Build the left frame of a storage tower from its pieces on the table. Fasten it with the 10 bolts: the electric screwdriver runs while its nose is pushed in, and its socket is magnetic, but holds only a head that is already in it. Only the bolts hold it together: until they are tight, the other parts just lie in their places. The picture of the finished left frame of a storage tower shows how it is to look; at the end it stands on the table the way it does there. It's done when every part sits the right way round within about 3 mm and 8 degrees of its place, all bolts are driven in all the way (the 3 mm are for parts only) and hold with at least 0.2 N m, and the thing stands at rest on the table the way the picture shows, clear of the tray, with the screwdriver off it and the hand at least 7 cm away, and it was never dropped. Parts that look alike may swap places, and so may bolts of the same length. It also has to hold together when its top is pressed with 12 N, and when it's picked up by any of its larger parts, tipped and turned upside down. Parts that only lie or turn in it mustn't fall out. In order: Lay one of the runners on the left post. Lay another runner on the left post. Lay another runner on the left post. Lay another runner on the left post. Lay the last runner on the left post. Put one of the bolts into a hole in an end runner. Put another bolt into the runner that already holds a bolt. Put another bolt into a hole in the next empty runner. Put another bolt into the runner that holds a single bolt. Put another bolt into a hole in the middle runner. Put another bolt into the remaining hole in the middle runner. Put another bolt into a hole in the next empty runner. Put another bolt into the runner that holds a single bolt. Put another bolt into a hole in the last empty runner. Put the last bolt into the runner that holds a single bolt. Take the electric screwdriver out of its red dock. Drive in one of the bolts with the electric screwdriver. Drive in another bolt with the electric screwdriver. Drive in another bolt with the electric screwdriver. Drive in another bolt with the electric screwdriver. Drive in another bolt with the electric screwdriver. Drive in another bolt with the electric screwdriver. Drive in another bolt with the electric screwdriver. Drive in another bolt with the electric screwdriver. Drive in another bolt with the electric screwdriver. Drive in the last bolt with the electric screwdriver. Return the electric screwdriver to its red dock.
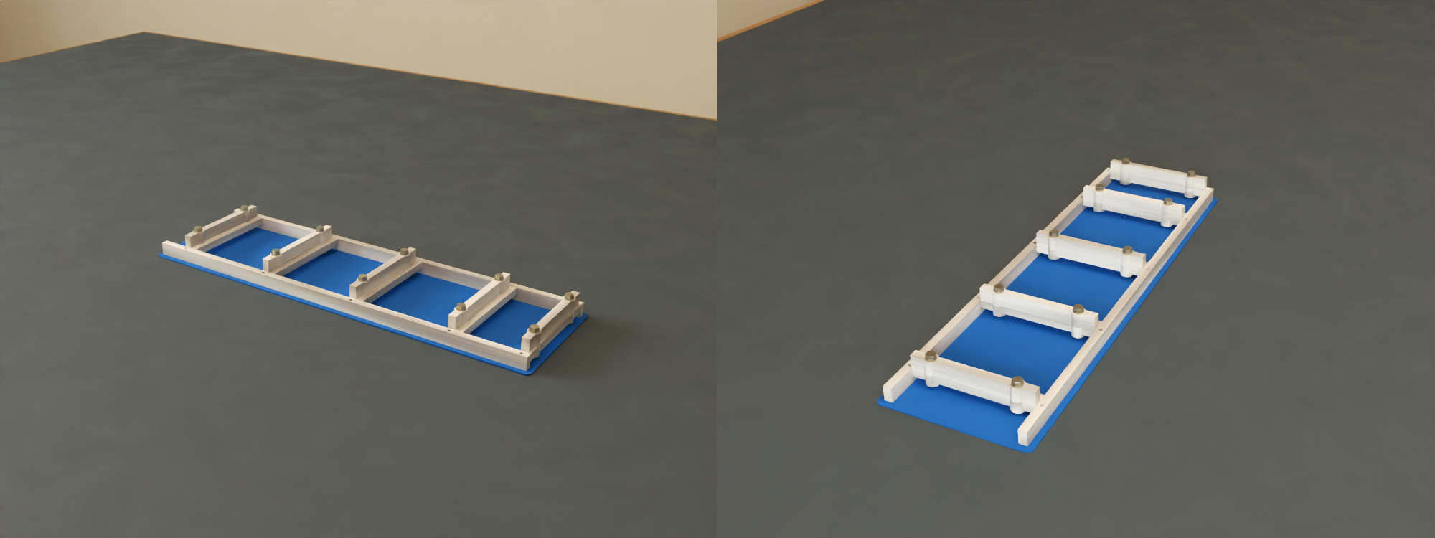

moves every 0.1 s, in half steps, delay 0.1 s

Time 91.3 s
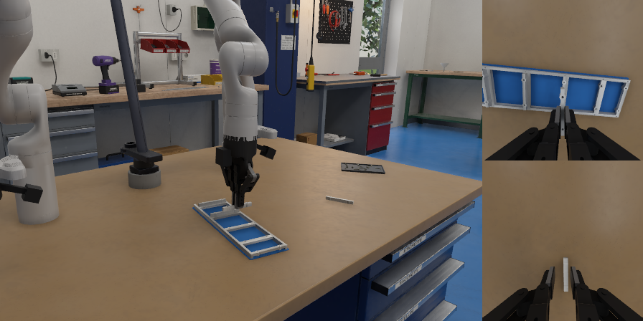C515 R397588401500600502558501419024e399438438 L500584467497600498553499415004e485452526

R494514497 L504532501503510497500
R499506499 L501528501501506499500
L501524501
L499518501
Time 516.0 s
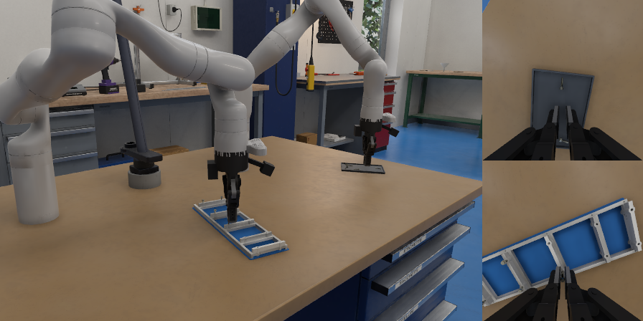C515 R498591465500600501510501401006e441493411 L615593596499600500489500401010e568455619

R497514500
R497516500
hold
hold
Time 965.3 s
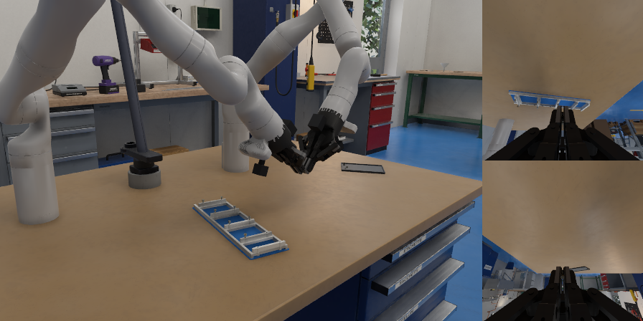C515 R538571493553570547434500575005e438470424 L544571498455579458567499426011e570453586

hold
L501498501
R499498499 L503494503500500500503
R497496497 L507490507500498500500
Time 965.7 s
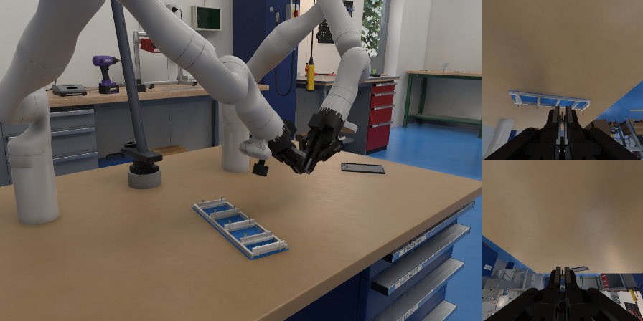C515 R538571493553570547434500575005e438470424 L545571498454579458567499426013e569453586

R493492493499498499500 L510486512504496501500
R491490489494494497500 L515486522509490503500
R490490485489490498500 L521488530513482504500
R487494482484484496500 L524494542519476507500
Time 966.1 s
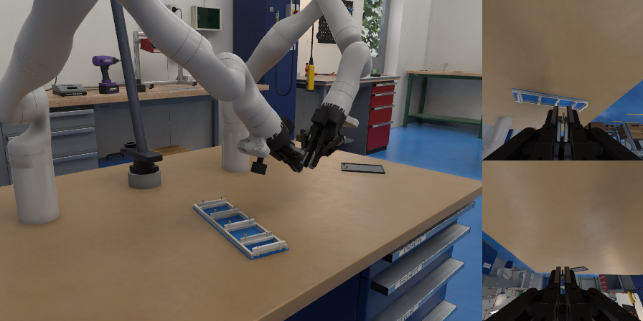C515 R536570491553571547432503573005e436469423 L547568502456580459571503430013e567450588

R487496476479478494500 L524498550523470508500
R484502474473470494500 L527506559527462509500
R485502472469464492500 L530510564529456510500
R486508471466462493500 L533512564530452509500
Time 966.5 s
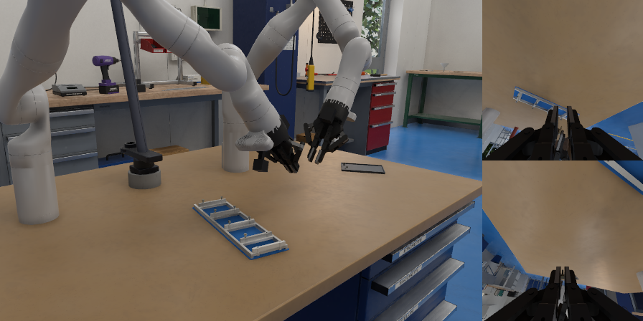C515 R533569486548576543420518557005e434467424 L553568513461584463585519452013e560445590

R489510471464458491500 L534512563531452508500
R488510475466456493500 L530514561531452508500
R486510474466456493500 L530516561529450508500
R485510472466454495500 L532516563527448506500
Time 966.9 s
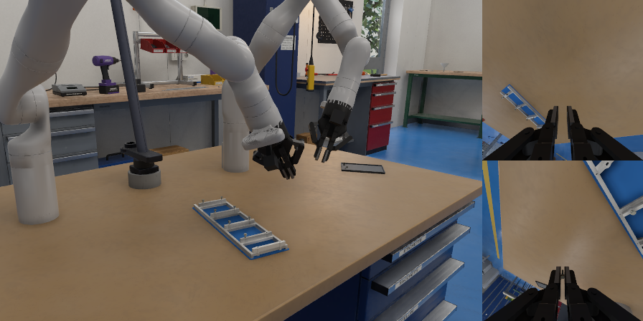C515 R531571479541584537409534523005e434466424 L560571526468589469595531491013e553440589

R486510471467452497500 L530514564527448503500
R486512471470452497500 L530512564527448503500
R486514474472452498500 L532514563526448502500
R488514472473452499500 L532516563524448501500
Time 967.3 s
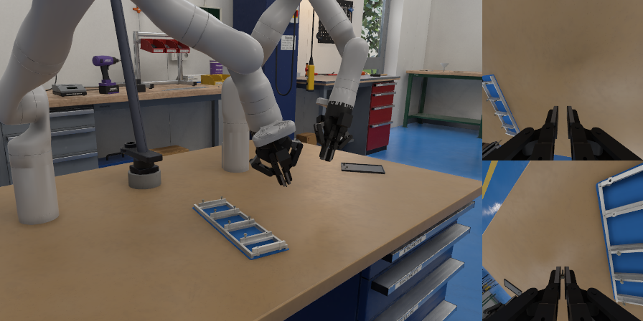C515 R528573474533589531409538486005e435468424 L566574538474593474590533528013e548438588

R488512472472450501500 L527516561524448501500
R488512472473450502500 L529514563521446501500
R486510474476450502500 L530514564520446499500
R486512471477450504500 L530514564520444497500
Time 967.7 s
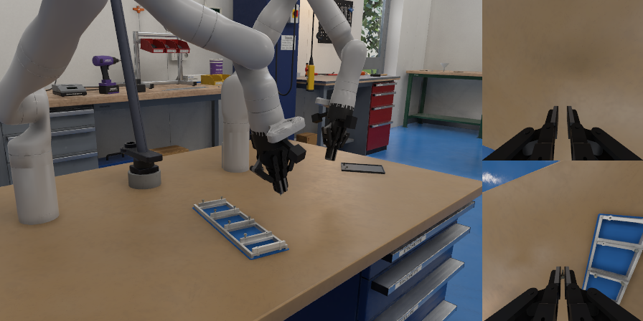C515 R526575467522595521424530443005e438470424 L574578554483597482567525570013e546436586

R488512472477448504500 L527512564520444497500
R489510473479446505500 L530512564518444495500
R486512474479448508500 L529514566517446497500
R486514474482450508500 L529514566515444495500
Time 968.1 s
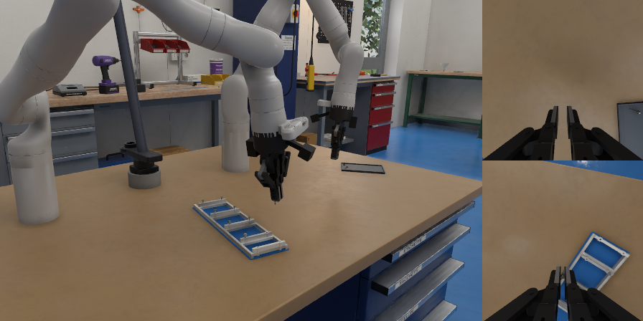C515 R523577461512598513452517414005e441474424 L580580568491599489532513594013e544436584

R488514475483450509500 L530514564515444492500
R489516476486456509500 L532514563514444491500
R491520483489462509500 L532514563511444491500
R494520486492470506500 L527516559511448491500
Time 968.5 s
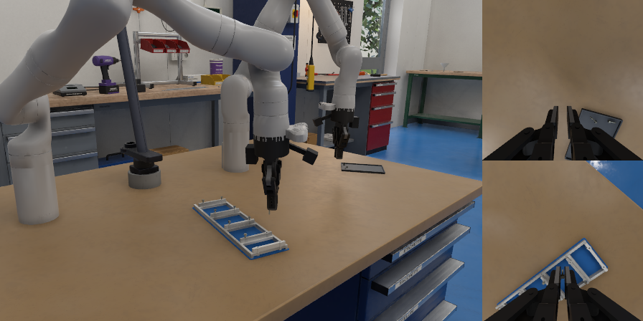C515 R520581456503600505484505401005e445478425 L587583582499600497491503600013e546437582

R494520489495478506500 L524520553508454491500
R496520493496486504500 L520524543507462493500
R497520497 L517524538505468494500
R499516499 L511524524504478496500
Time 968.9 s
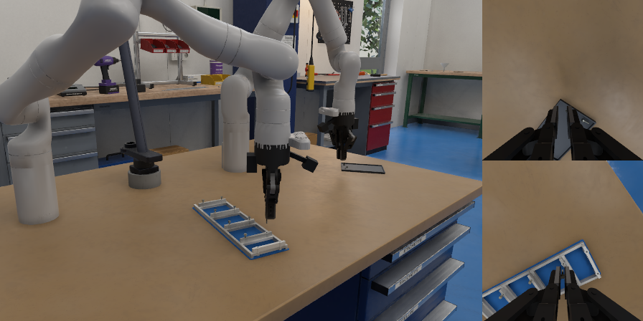C515 R519585454499600501498501400005e448482425 L591588593504600503459499591013e550439580

R500512497 L509522517503484494500
R501506499 L504520507
L501514501
L500508500500500500500
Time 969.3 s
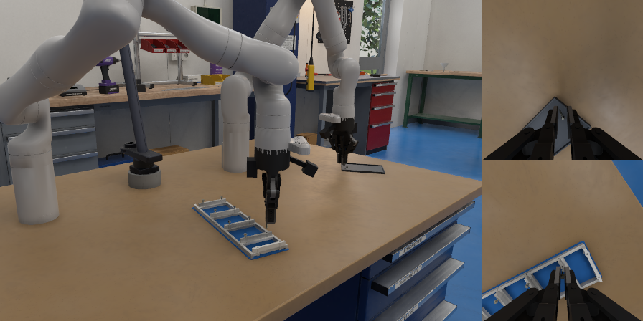C515 R519587454499600501498501400005e449483425 L593592595506600504451499587013e555442580

hold
hold
hold
hold
L500500500
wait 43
R500504500
R500510500
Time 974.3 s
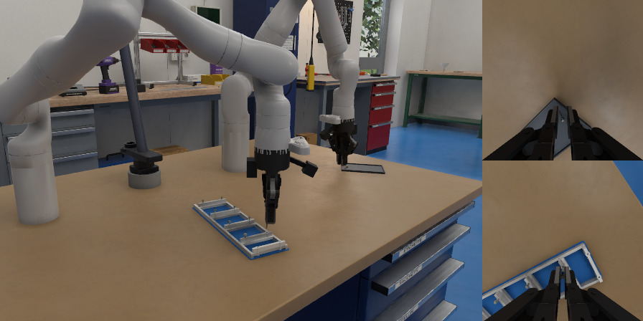C515 R519587454499600501498501400005e449483425 L593593596506600504451499587013e555443580

R499512499
R500510500
R501506499
R500506500
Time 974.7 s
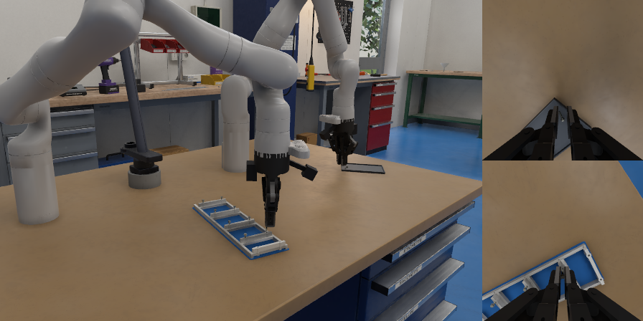C515 R519589454499600501498501400005e449484425 L593593596506600504451499587013e555443580

R499504501
R499504501
hold
hold
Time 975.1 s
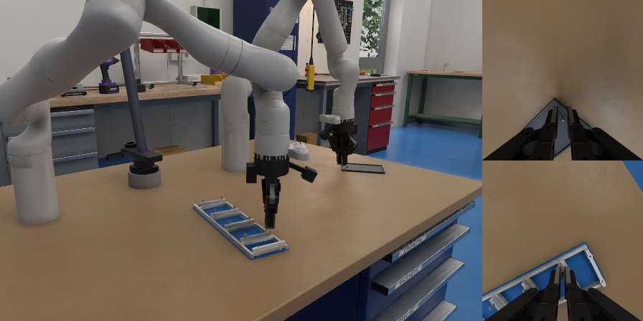C515 R519590454499600501498501400005e449484425 L593593596506600504451499587013e555443580

hold
hold
hold
hold
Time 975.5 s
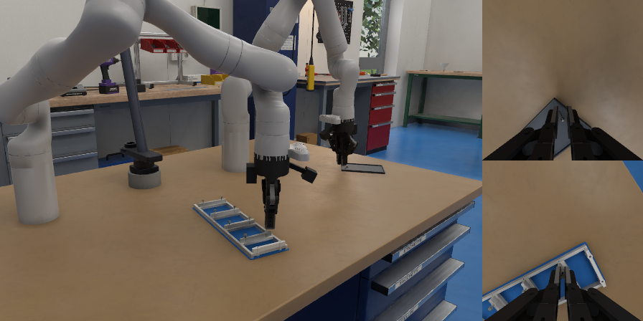C515 R519590454499600501498501400005e449484425 L593593596506600504451499587013e555443580

hold
hold
hold
hold
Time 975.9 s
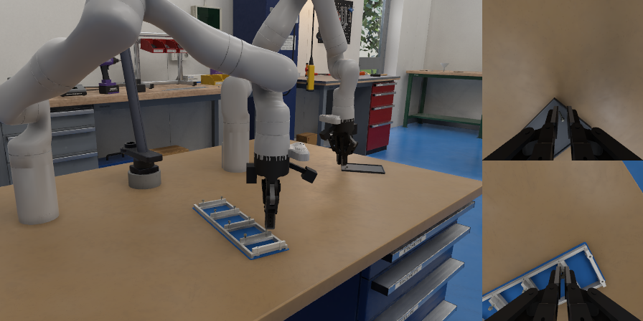C515 R519590454499600501498501400005e449484425 L593593596506600504451499587013e555443580

hold
hold
hold
hold
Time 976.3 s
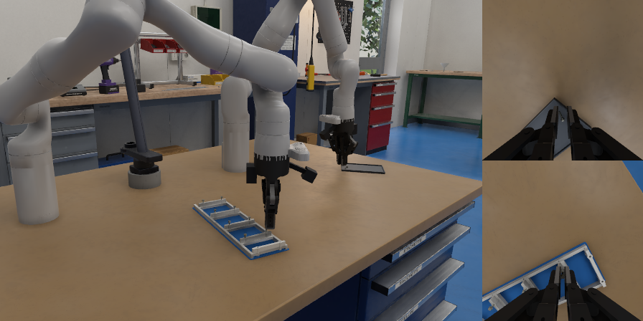C515 R519590454499600501498501400005e449484425 L593593596506600504451499587013e555443580

hold
hold
hold
hold
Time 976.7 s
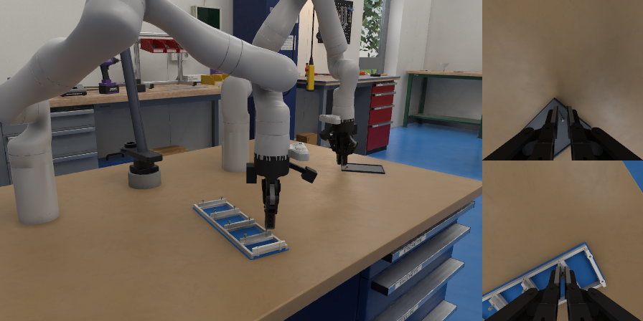C515 R519590454499600501498501400005e449484425 L593593596506600504451499587013e555443580

hold
hold
hold
hold
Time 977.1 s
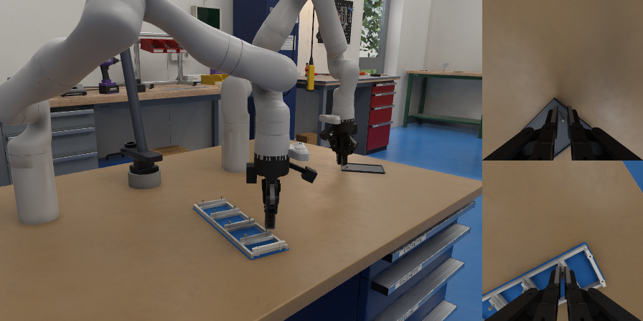C515 R519590454499600501498501400005e449484425 L593593596506600504451499587013e555443580

hold
hold
hold
hold
hold
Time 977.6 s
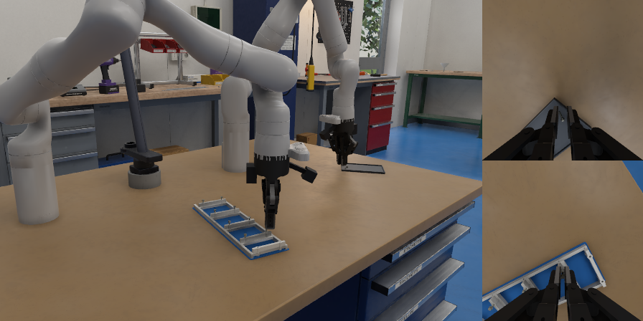C515 R519590454499600501498501400005e449484425 L593593596506600504451499587013e555443580

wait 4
R500502500
R500504500
R500508500
R500508500
R500506500
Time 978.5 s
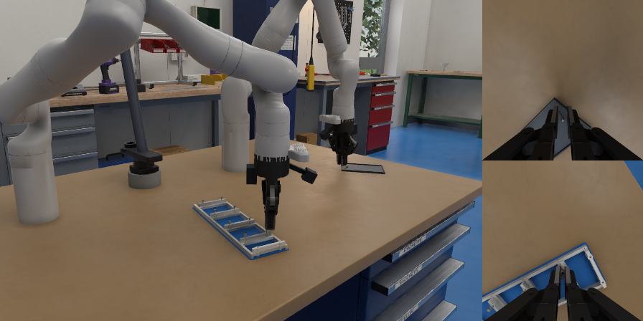C515 R519591454499600501498501400005e450485425 L593593596506600504451499587013e555443580

R500504500
R500504500
R500504500
R500504500
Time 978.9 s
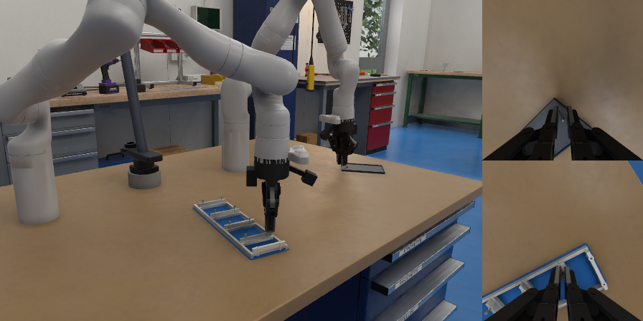C515 R519592454499600501498501400005e450485425 L593593596506600504451499587013e555443580

hold
hold
hold
hold
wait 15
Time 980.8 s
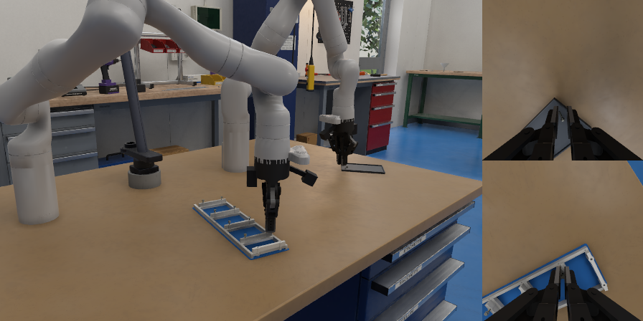C515 R519592454499600501498501400005e450485425 L593593596506600504451499587013e555443580

hold
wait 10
R499504499500510500500
R499504499500522500500
R499504499500538500500e502482516
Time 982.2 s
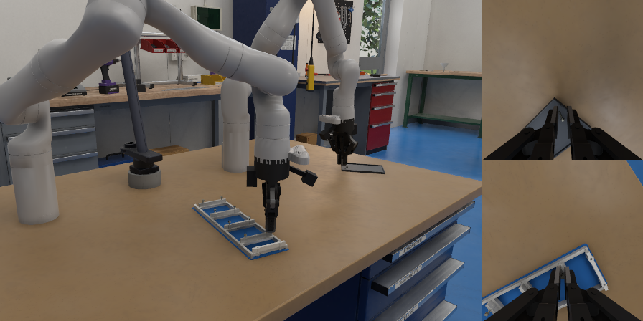C515 R519592454499600501495501400005e450485425 L593593596506600504451499587013e555443580

R499504499500552500500e504462537
R497504497500558500500e506450552
R497504497499558501500
R497504497499558501500
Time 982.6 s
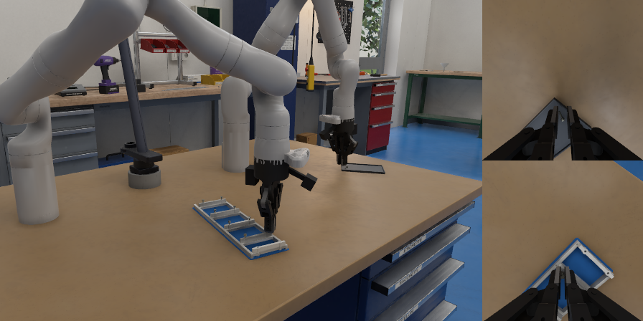C515 R519592453500600502462502408005e450478431 L593593596506600504451499587013e555443580

R497504497500558500500
R497504497499560499500
R496504499499560501500
R496504499499560501500
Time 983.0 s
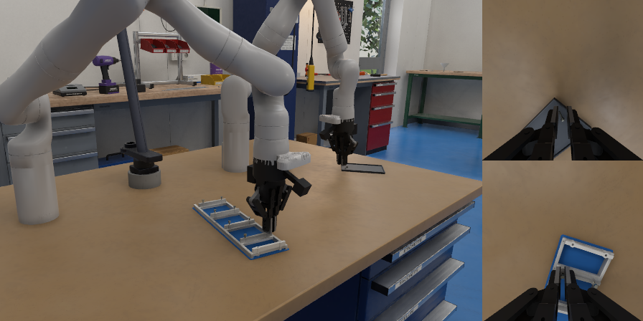C515 R518592452501600502426502433005e450474436 L593593596506600504451499587013e555443580

R496504499500560500500
R496504499500562500500
R496504499500562500500
R496504499499560501500
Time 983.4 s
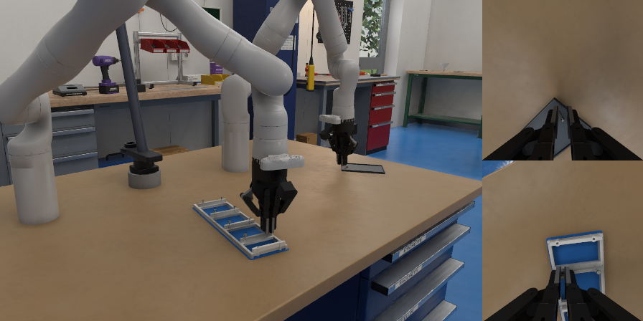C515 R517592451501600501404501472005e450471439 L593593596506600504451499587013e555443580

R497504500499560501500
R497504500499562501500
R497504500499562499500
R496504502499560499500
